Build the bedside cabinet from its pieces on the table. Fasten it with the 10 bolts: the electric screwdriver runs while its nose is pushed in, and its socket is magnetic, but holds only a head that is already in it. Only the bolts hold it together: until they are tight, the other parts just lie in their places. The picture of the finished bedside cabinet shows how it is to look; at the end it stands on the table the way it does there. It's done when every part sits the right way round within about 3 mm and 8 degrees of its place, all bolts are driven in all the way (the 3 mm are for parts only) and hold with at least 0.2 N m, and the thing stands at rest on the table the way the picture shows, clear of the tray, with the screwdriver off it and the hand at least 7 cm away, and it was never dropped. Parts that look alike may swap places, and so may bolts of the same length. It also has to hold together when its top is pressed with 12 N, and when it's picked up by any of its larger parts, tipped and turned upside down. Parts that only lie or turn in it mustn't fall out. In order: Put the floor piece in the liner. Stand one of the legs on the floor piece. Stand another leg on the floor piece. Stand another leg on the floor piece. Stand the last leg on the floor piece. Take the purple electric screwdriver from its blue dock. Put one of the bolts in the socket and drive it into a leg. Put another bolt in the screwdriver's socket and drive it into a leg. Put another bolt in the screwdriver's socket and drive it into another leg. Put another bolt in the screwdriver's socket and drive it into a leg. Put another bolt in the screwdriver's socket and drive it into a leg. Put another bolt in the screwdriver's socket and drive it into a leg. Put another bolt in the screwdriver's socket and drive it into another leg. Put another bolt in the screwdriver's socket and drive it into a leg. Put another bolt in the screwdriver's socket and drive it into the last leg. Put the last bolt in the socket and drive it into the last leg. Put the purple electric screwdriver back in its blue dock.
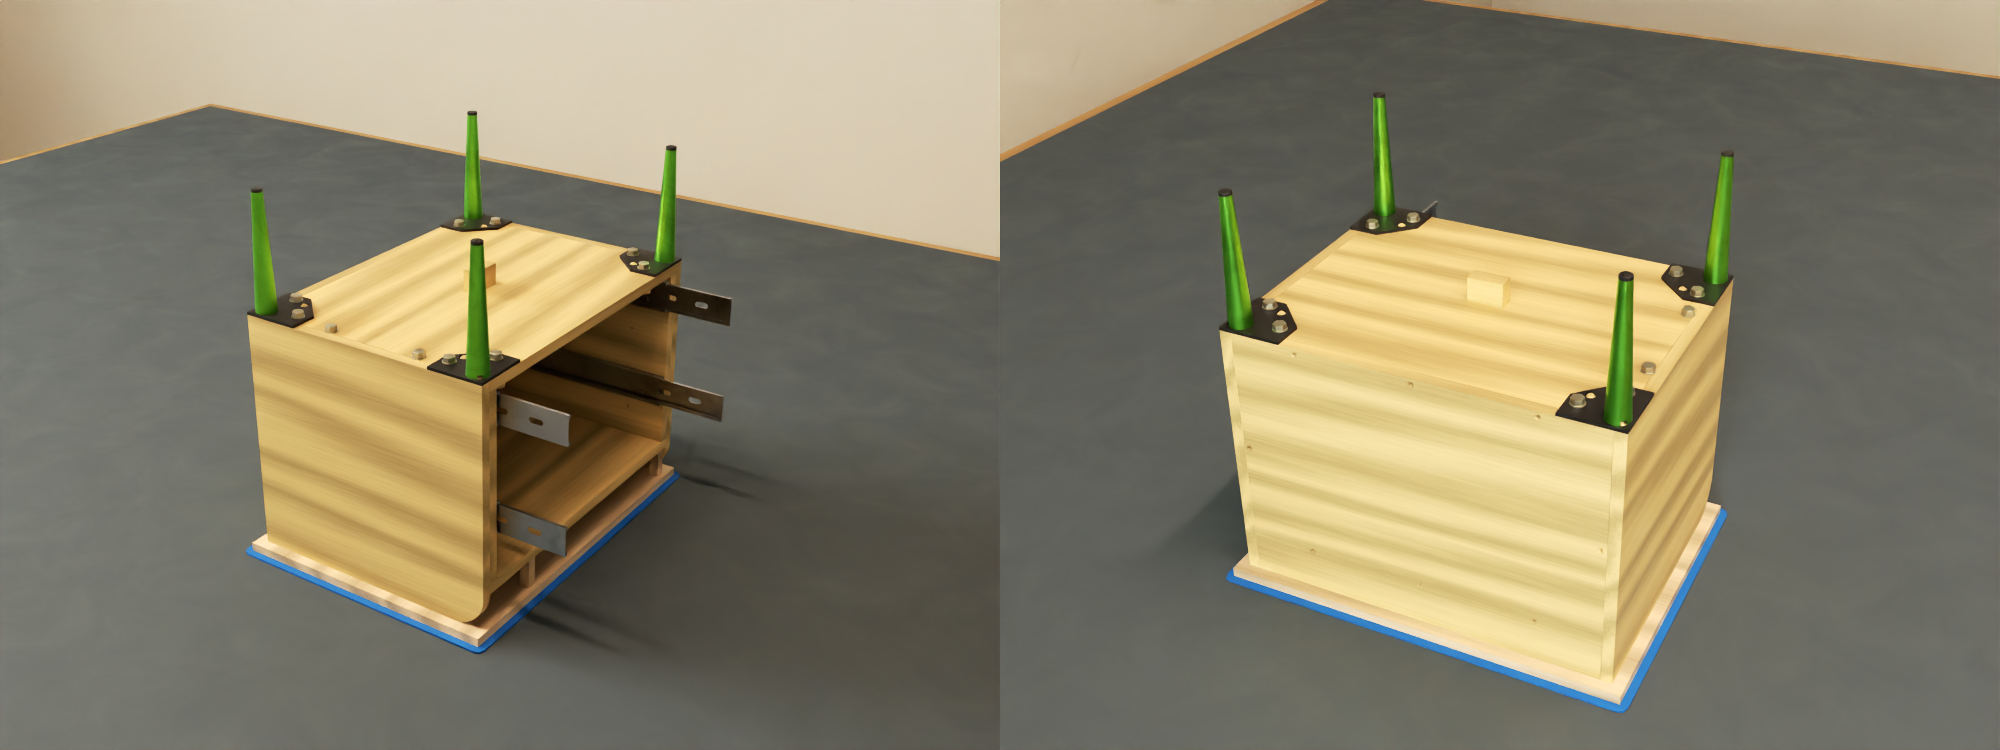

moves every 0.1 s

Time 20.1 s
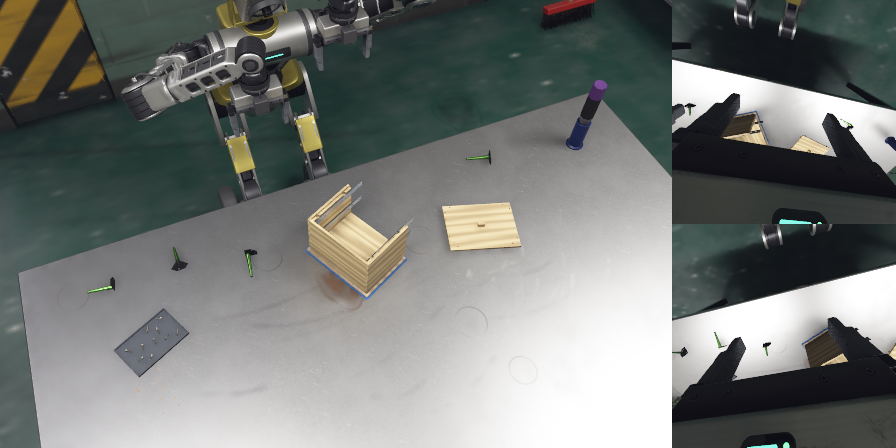C556 R455777511500600500593500536110e391754513 L504761550500600500593500537110e552740593

hold
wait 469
L504503499500503500500
L512509497500509500500e507504506
L518515495500514500500e510504512
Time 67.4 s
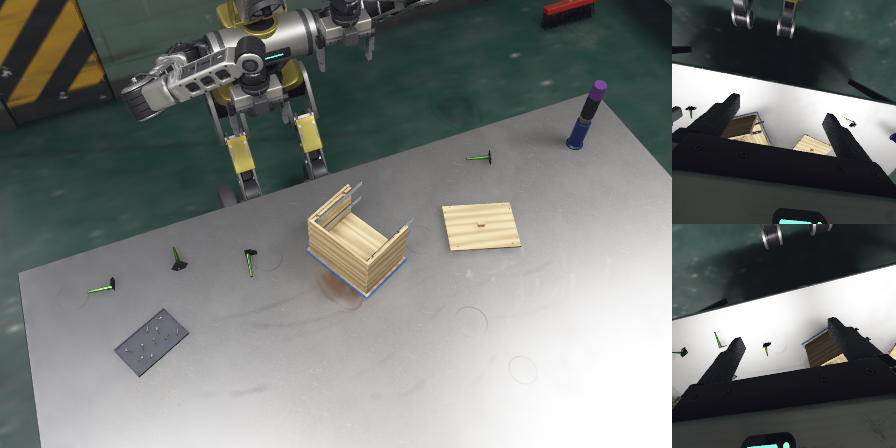C556 R455777511500600500593500536110e391754513 L507763550500600500595500531110e553741594

L521517495500517500500e510505514
L523518495500518500460e510505514
L524520494500517500460e510507513
L525521494500517500460
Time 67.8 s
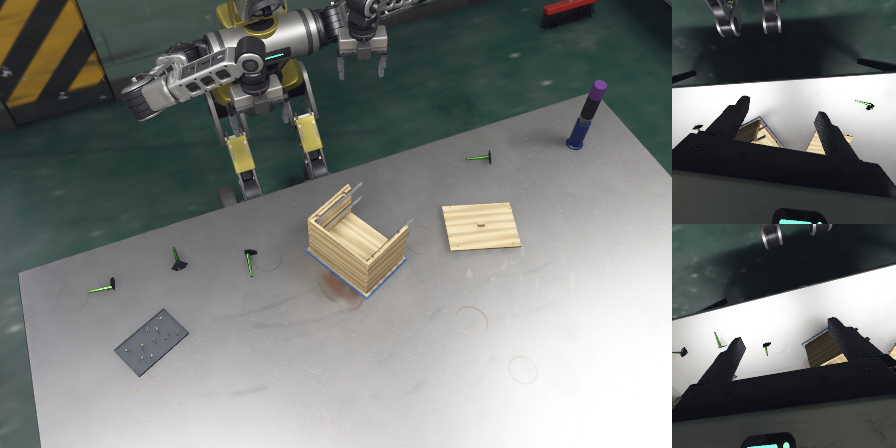C556 R455777511500600500593500536110e391754513 L517771547500600500600500505071e558743600

L526521493500517500461
L527521493500517500500
L527522494500518499500
L527522494500518499500
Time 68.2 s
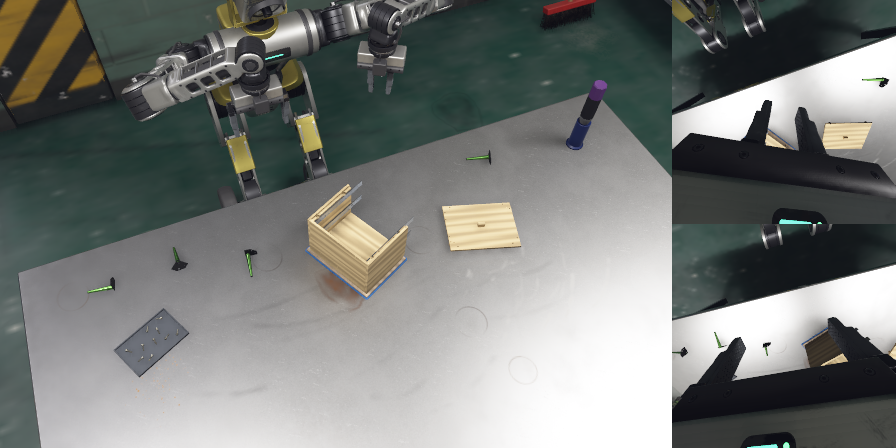C556 R455777511500600500593500536110e391754513 L529781544500600500598500478032e564752601

L528522494500517500500e510515507
L529522494500517500500
L529523493499518500500
L529524493499518500500
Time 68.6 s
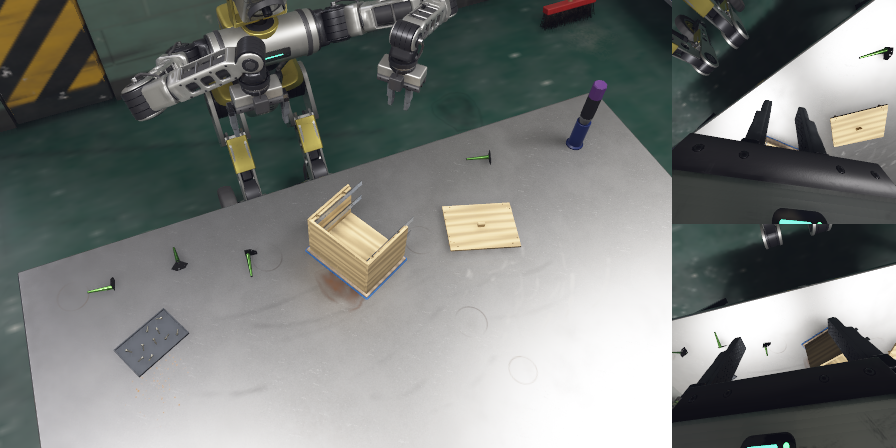C556 R455777511500600500593500536110e391754513 L541791541500600500588500452032e568759604

L529523494500517500500
L529523493500517499500
L529523493500517499500
L529522493500518500500
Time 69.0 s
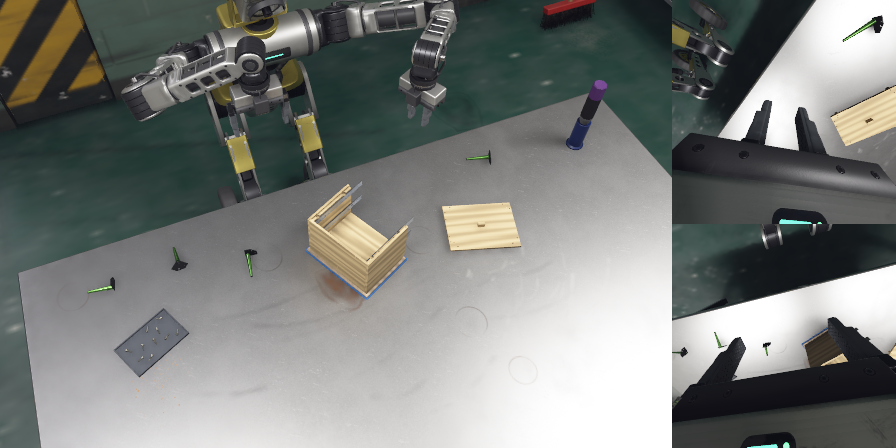C556 R455777511500600500593500536110e391754513 L553800539500600500575500433032e571766605

L528522493500518500500
L527522493500517500500e502507501
L526521494499517500500
L526520494499518499500
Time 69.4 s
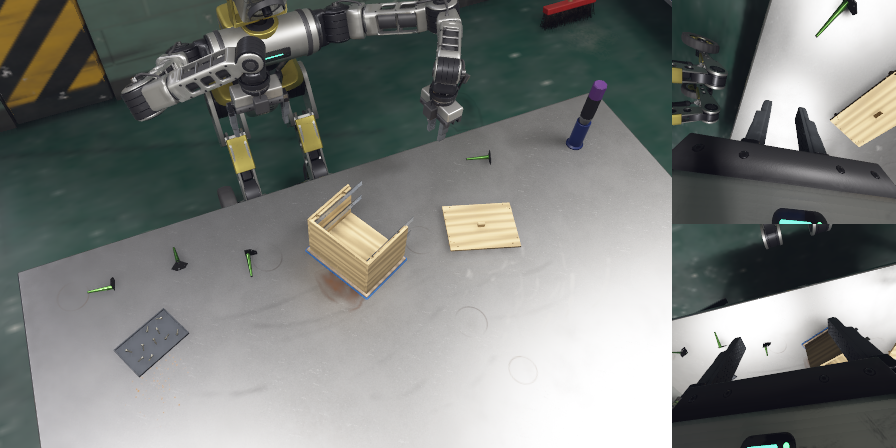C556 R455777511500600500593500536110e391754513 L567811535500600500551501414032e572770606

L525520494500518499500
L524520494500517500500
L523519494500517500500
L523518495500517499500
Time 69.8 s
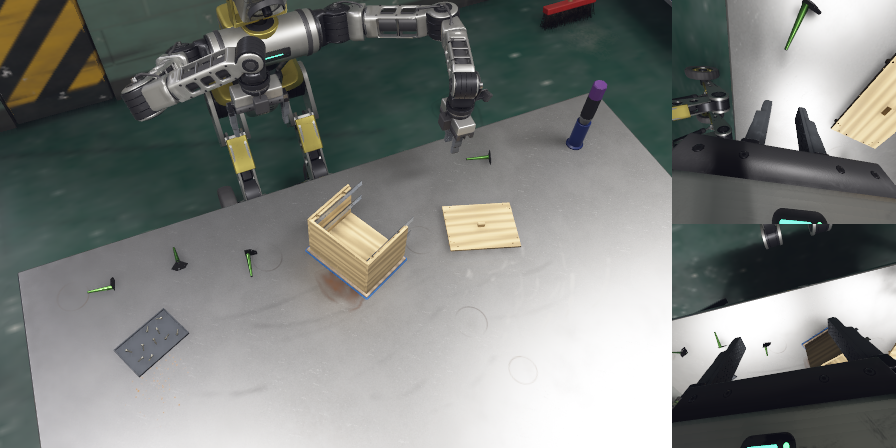C556 R455777511500600500593500536110e391754513 L578820533500600501526501404032e572774604

L521517495499517499500
L516513496499513500500
L509507497500507500500
L503502499500503500500
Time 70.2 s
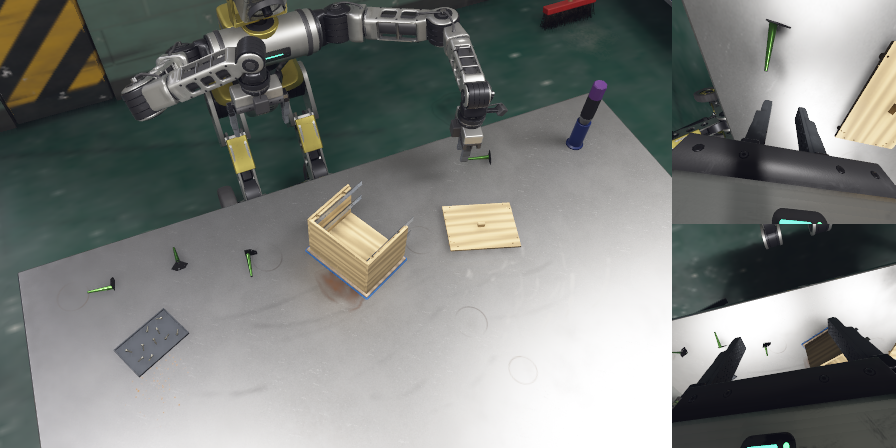C556 R455777511500600500593500536110e391754513 L585826531500600501507501400032e572776601

L501501500
hold
hold
hold
hold
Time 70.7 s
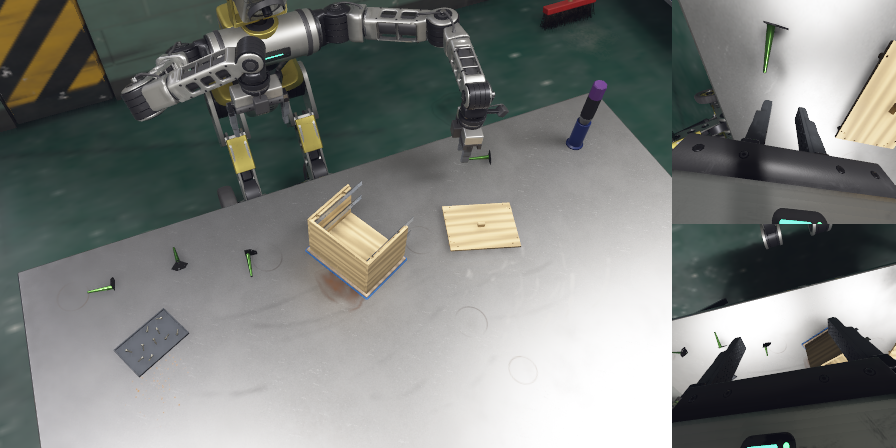C556 R455777511500600500593500536110e391754513 L585826531500600500507500400032e572777601

R500497500 L500497500e500494500
R500492500 L500491500
R500486500e500486500 L500485500e500484500
R500479500e500478500 L500479500e500477500
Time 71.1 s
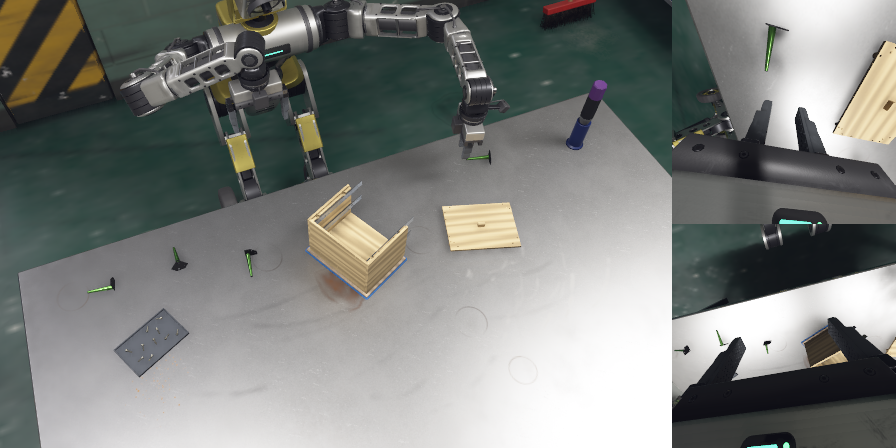C556 R455772511500600500593500536110e391751513 L585821531500600500507500400032e572773601

R500473500e499473499 L500473499e500472500
R500471500e499470499 L500472500e500470500
R500469500e499467498 L500469500e501468500
R500468500e499466496 L500467500e502467500
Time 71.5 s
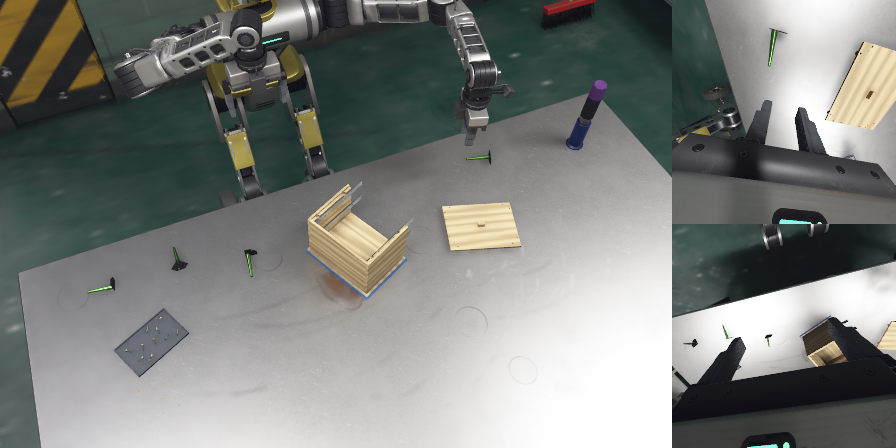C556 R455760511500600500593500536110e391738514 L585809531500600500507500400032e572759601

R500468500e499466494 L500468500e502467500
R500471500e498467492 L500471500e504469501
R500474500e498469491 L500475500e505473501
R501479500e497473490 L500479500e505478500
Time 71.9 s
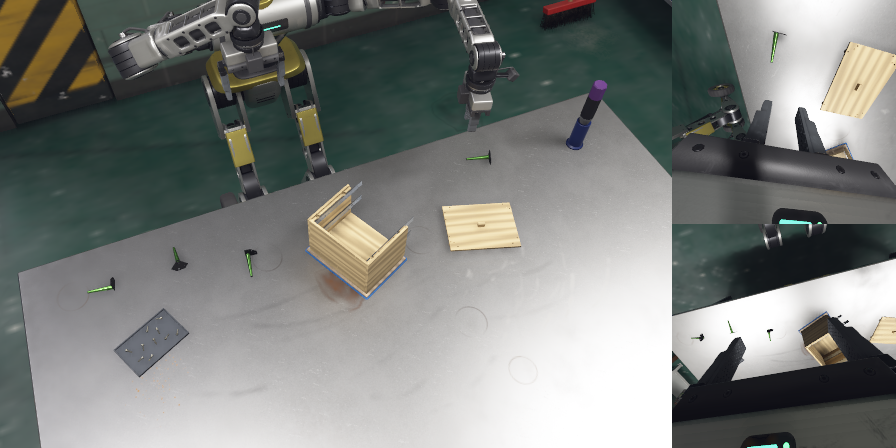C556 R455745511500600500593500536110e392726515 L585795531500600500507500400032e571746601

R501485500e497479489 L500485500e505484500
R500492500e497487489 L500492500e505491501
Re497494491
Le503499501
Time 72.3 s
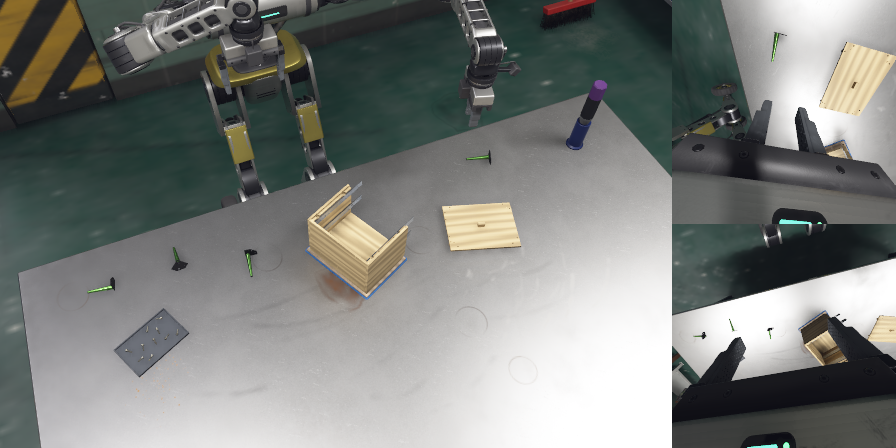C556 R455742511500600500593500536110e391720513 L585792531500600500507500400032e572740601

hold
hold
hold
R500499500
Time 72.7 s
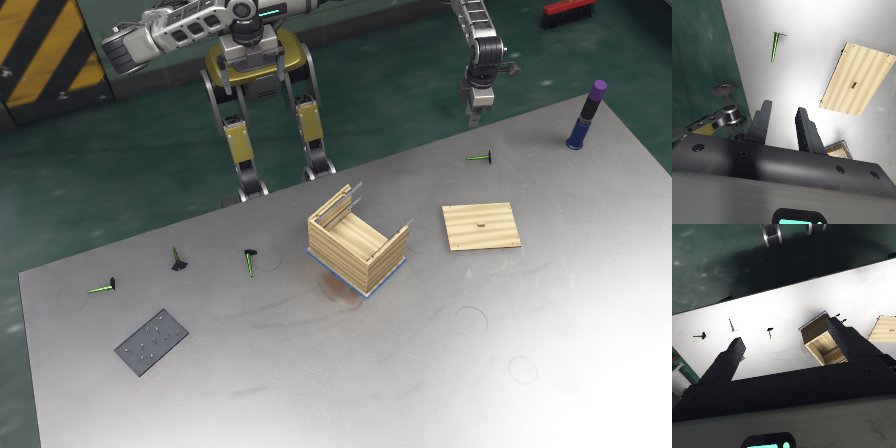C556 R455743511500600500593500536110e390720513 L585792531500600500507500400032e572742602

R498499500 L499500497500501500500 B500500492
R492500499500502500500 L494500489500503500500 B500500475
R483500498500505500500 L485499477500505500500 B500500458
R478500498500506500500 L480499472500506499500 B500500450
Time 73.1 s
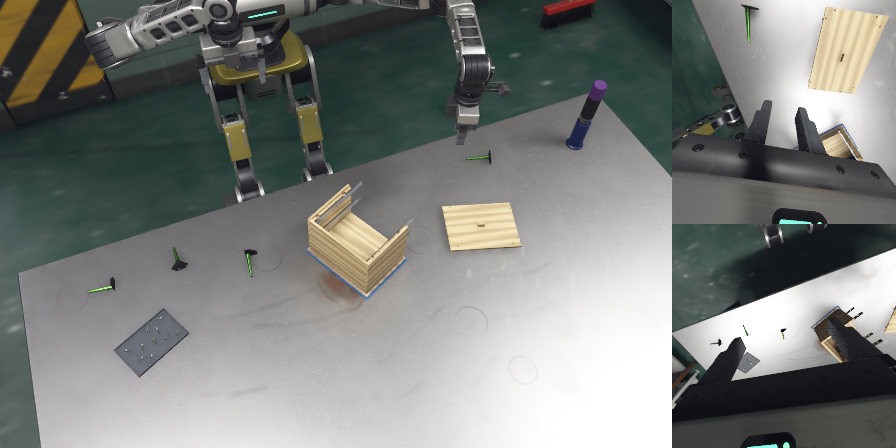C556 R441743511500600500597500523110e380720517 L572792512500600500492500400032e570741588

R483500500500504500500e485500506 L484500479500504499500 B500500453
R496499501 L496500495e496499495 B500500466
R510498500500498500500 L510499511500497500500 B501500484
R517499499500496500500 L518499519500495500500 B507500488
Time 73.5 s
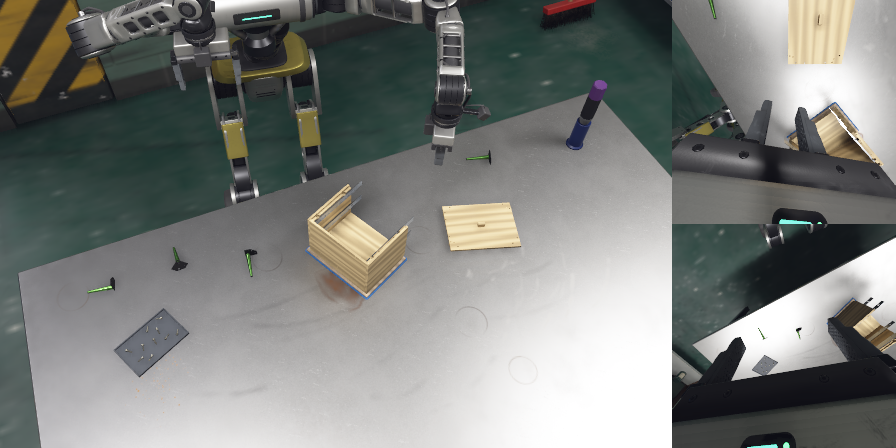C556 R432742511500600500599500514110e369720526 L563792501501600501484501401032e564741572

R512500499500497500500 L513501513 B519500475
R496501499500501500500 L496501494500502500500 B531499458
R485502498501504500500 L482501480500505500500 B536498450
R486501501501504500500 L482500484 B534498453
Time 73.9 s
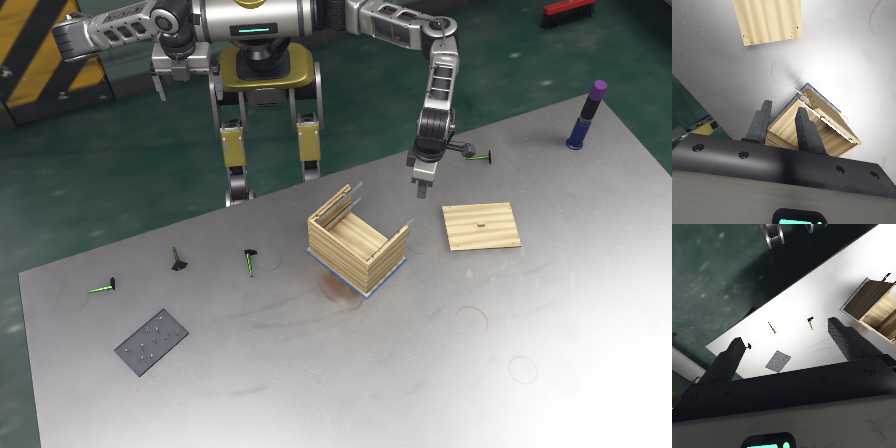C556 R419743500500600500600500499110e361720523 L547792471501600500469501405032e561741547

R497499503500501500500 L496499498 B524499467
R510499500499497500500 L514499511500497500500 B511500487
R521499496500494500500 L528499522500494500500 B506500508
R527499495500492500500 L535499529499492501500e524500530 B513500526
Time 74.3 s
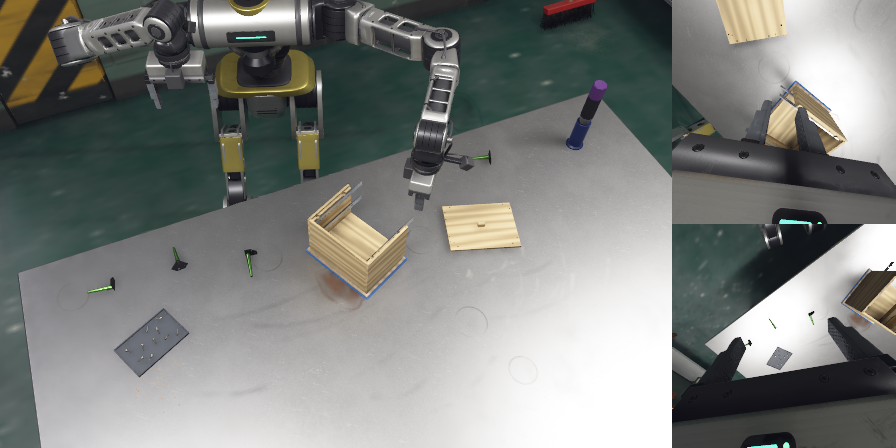C556 R423742494500600500600500503110e360720519 L551791469501600500472501404032e561742537

R528500492500492501500 L535501529499492501500 B525501542
R526501492500493501500 L529502527500493500500 B534502554
R522501496500494500500 L523501525501494500500 B539502562
R515500500500495499500 L516500521501495500500 B540502564
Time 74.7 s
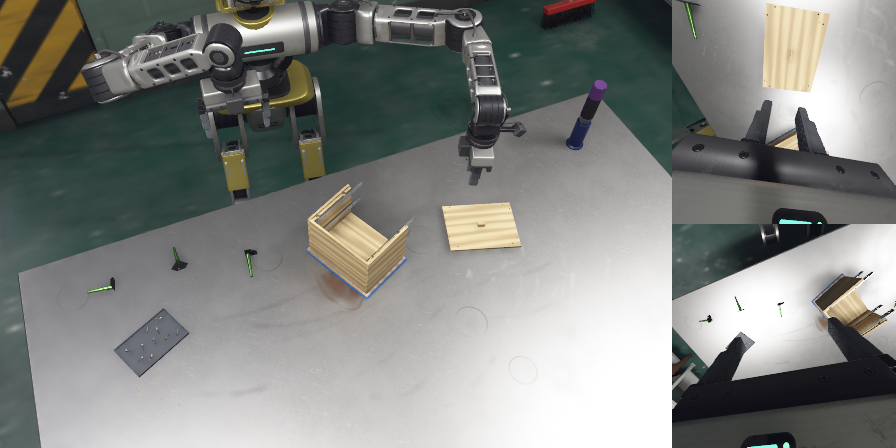C556 R453742476499600500595501530110e385719490 L583792487500600500500500400032e576743557

R508500500500497499500 L507500512 B539502561
R501500500 L501500502 B534502553
R494500500499502500500 L496499492500502500500 B525501541
R487499499499504500500 L490499482500504500500 B515501525
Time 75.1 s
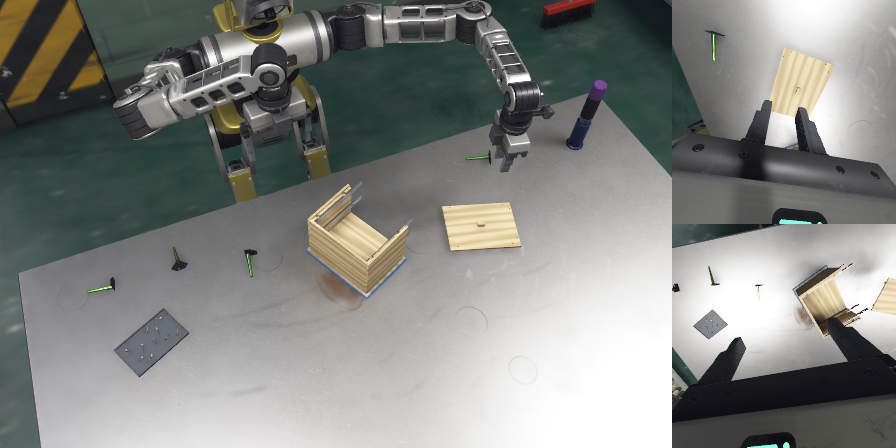C556 R471743464499600500590501544110e405719467 L599792494500600500514500401032e583744565

R480499499500506500500 L485498473500505500500
R478500497500506500500 L484499469500506500500
R482500498500505500500 L486499475500505499500
R490499499 L492500487500503499500
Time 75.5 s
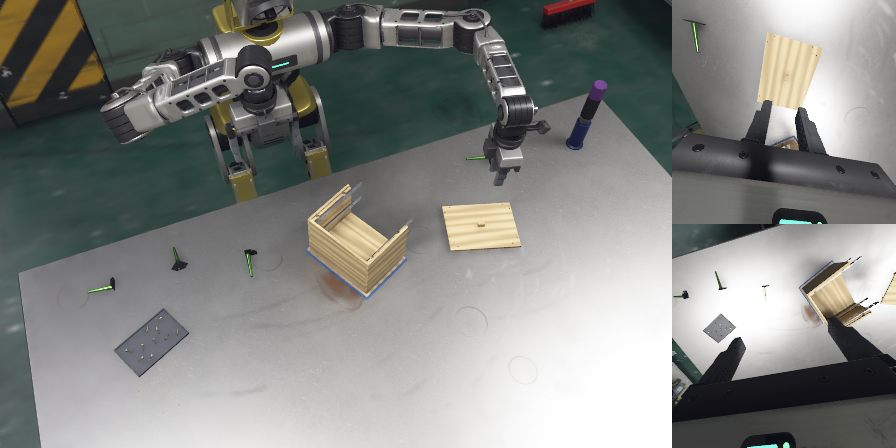C556 R464743463500600500593500537110e400720465 L593792483501600501507501400032e581742554

R497500500500501500500 L498501495
R499500500
hold
L500500500
hold
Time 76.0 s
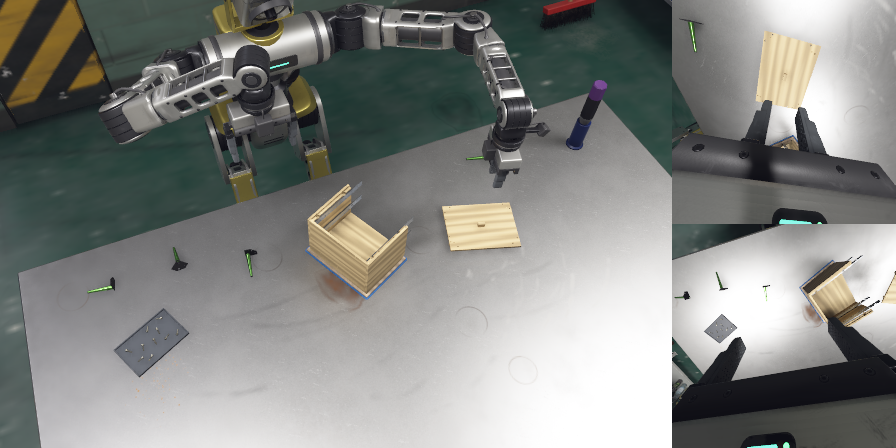C556 R463742463500600500593500536110e399720465 L593792483501600501507501400032e581742553

hold
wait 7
L500508500
L499520501
L499533501
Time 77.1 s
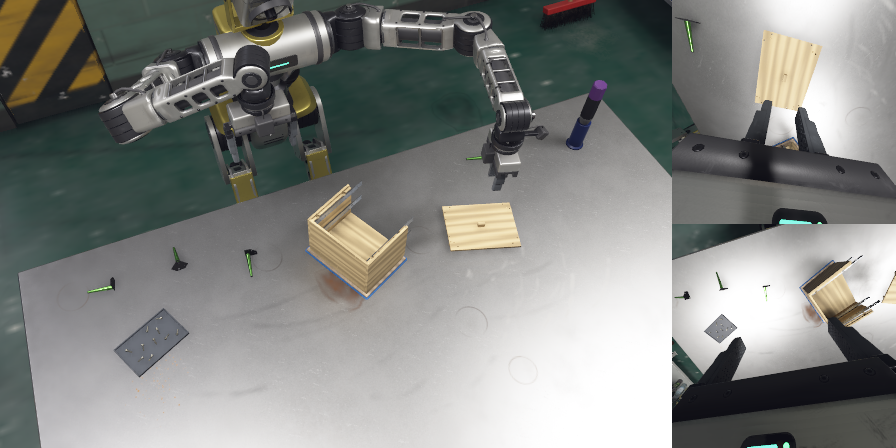C556 R463743463500600500593500536110e399720464 L593796483501600501507501400032e581744554

L499543501
L499543500
L500536500
L500524501
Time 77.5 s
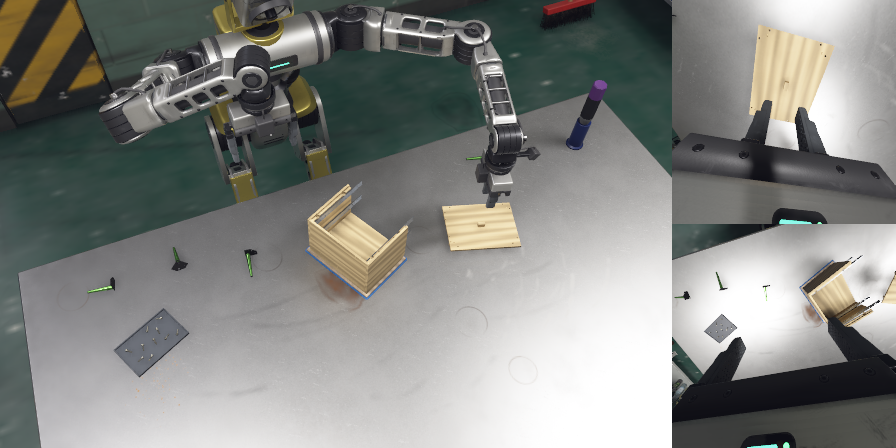C556 R464743463500600500593500536110e399720464 L593814483501600501507501400032e582751553

L500512501
L500504500
hold
hold
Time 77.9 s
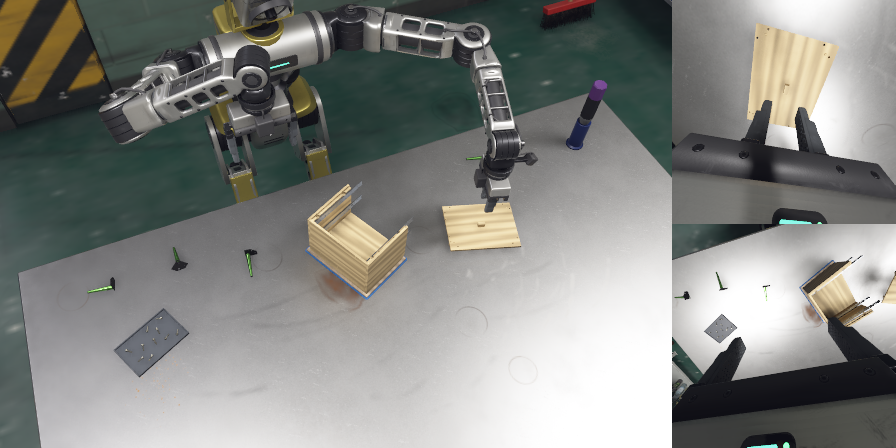C556 R463743463500600500593500536110e399720464 L593817483501600501507501400032e582752553

L500500500500500501500
hold
hold
hold
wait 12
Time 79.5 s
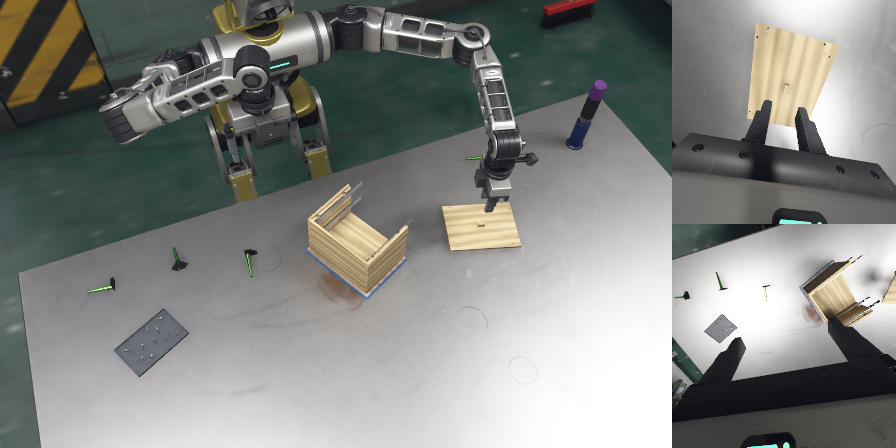C556 R463743463500600500593500536110e399720464 L593817483500600501507501400032e582752553

L500502500e500497499
L500510499
L500520499
L501528499
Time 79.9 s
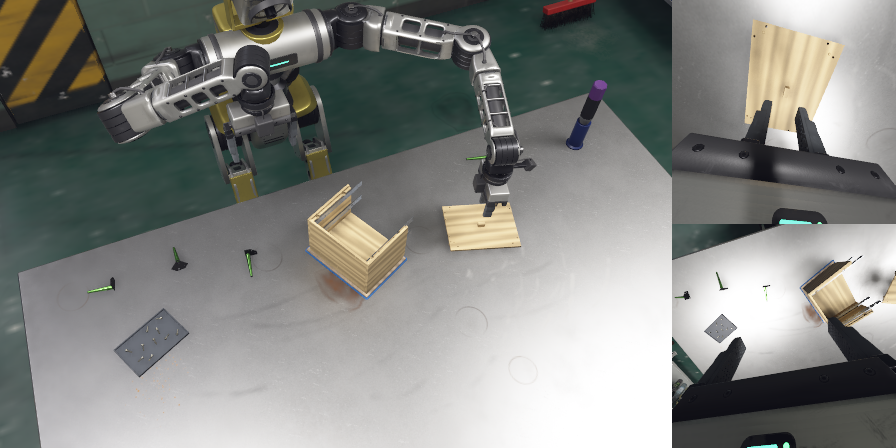C556 R463743463500600500593500536110e399719464 L593822483500600501506501400032e581753552

L501529498
L500526499
L500522499
L501517500
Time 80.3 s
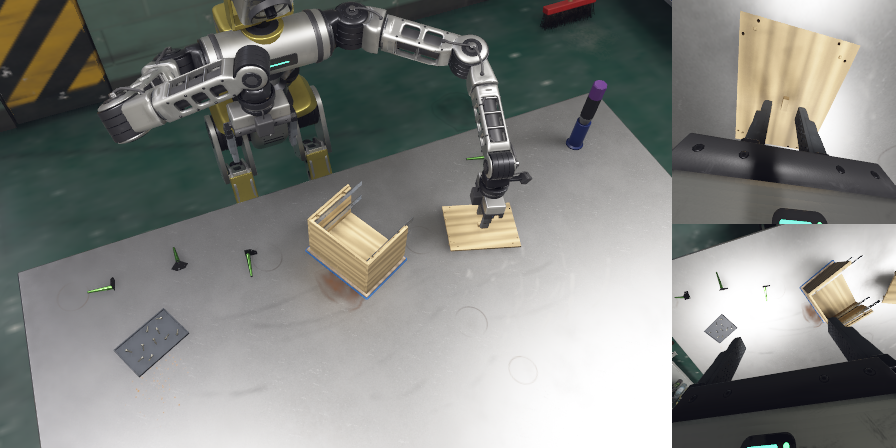C556 R463743463500600500593500536110e399719464 L593834482500600501507501400032e580758550

L501513500
L500512500
L500510499
L500505500
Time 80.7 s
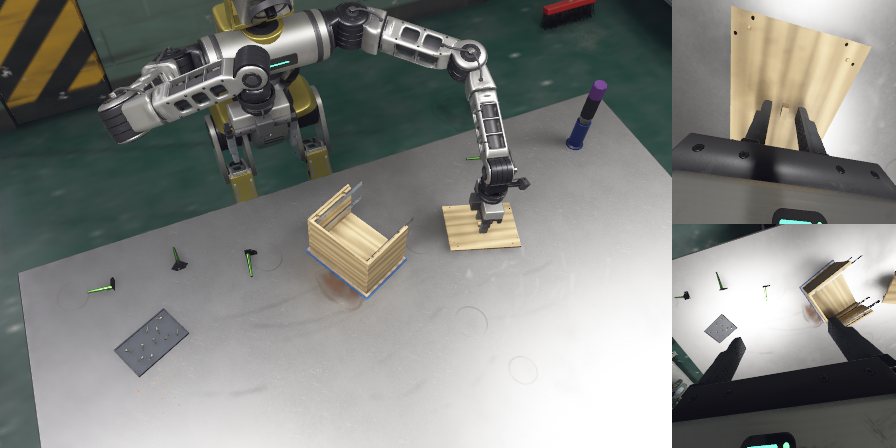C556 R463743463500600500593500536110e399719464 L593839482500600501506501400032e580760549

hold
hold
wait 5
L500500500500500500468
hold
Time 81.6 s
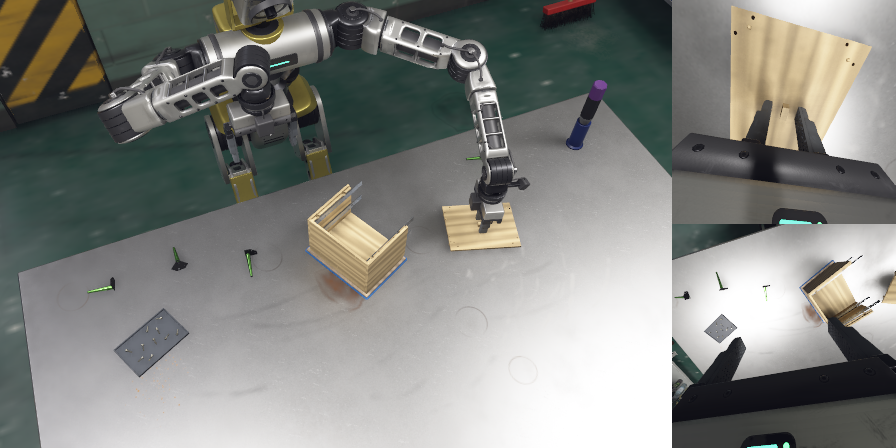C556 R463743463500600500593500536110e399719464 L593839482500600501506501400018e580760549

hold
hold
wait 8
L500496500
L500485500
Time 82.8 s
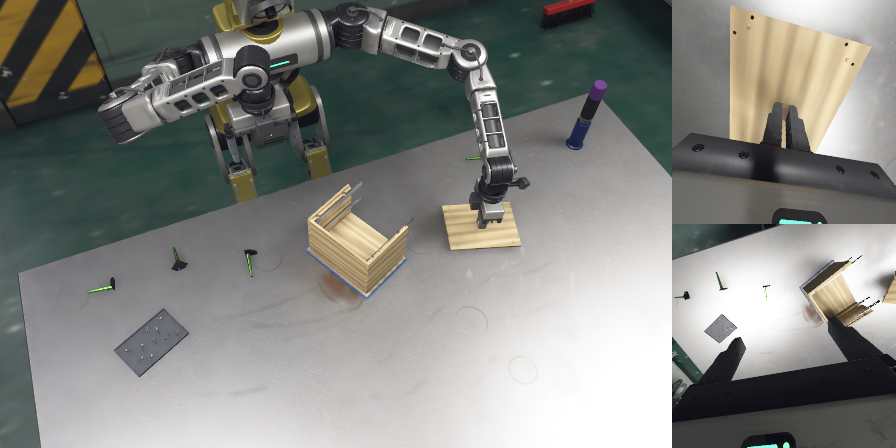C556 R464743463500600500593500536110e399719464 L593838482500600501506501400007e580760549

L498474499500499500500
L494469499500495500500
L490468498500490500500
L485469496500486500500
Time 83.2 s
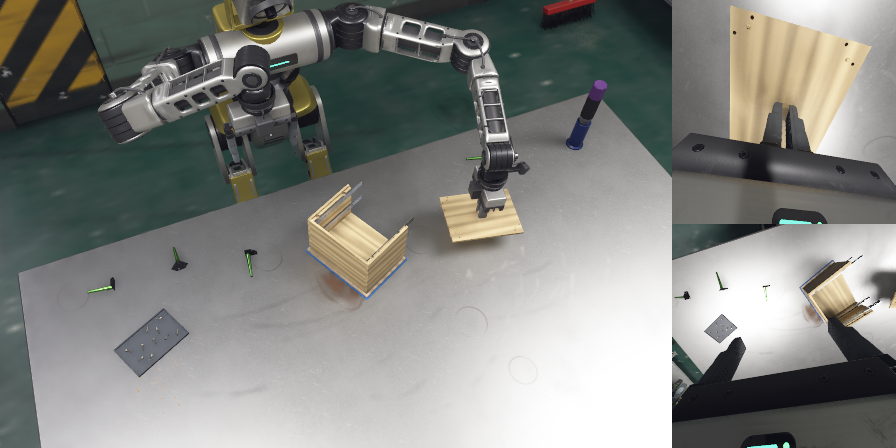C556 R464743463500600500593500536110e399719464 L590824482500600500517500402007e581755552

L482470495500483500500
L481472496500482500500
L481473496500482500500e499487498
L480475496501482500500
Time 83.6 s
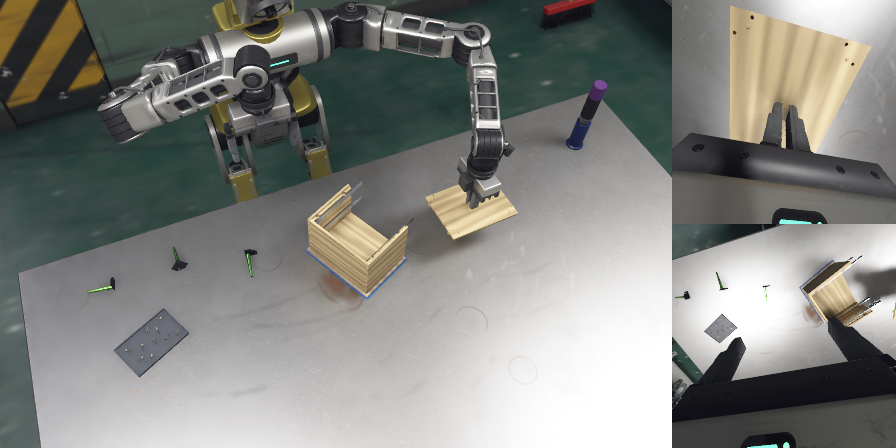C556 R464742463500600500593500536110e399719464 L582811480501600500544500410007e581750552

L479477495501482501500
L478479494500482501500
L478479494500482500500
L478481495500482500500
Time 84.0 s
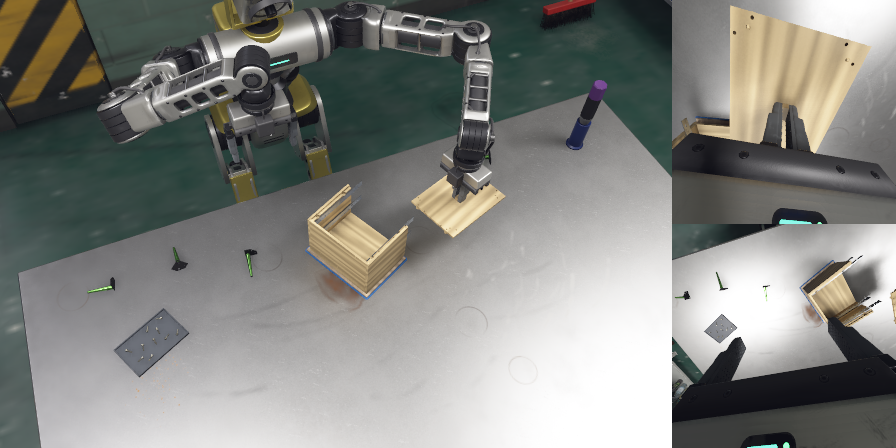C556 R463743463500600500593500536110e399719464 L572802477501600500567500426007e580747549

L477483495500482500500
L477486495500482500500
L477487494500482500500e496491491
L476488495500482501500
